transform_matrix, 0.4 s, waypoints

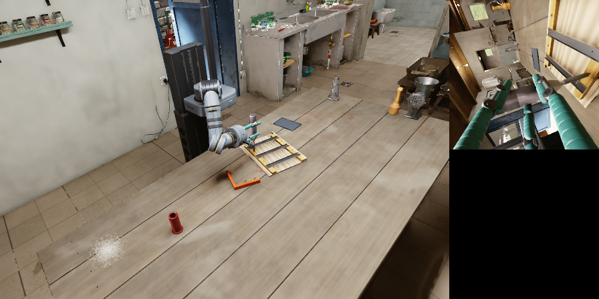R 490 -39 936, -15 96 -25, 53 -14 -84, 52. Base. Camera 1296 -894 1657, -64 51 -58, 67 73 -10
matrix: 0.838 0.526 -0.146 0.490 0.252 -0.137 0.958 -0.039 0.484 -0.840 -0.247 0.936; gripper: 0.052
base: 0.000 0.000 0.000

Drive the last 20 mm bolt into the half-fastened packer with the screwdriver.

matrix: 0.837 0.528 -0.144 0.491 0.251 -0.136 0.958 -0.040 0.486 -0.838 -0.246 0.933; gripper: 0.012
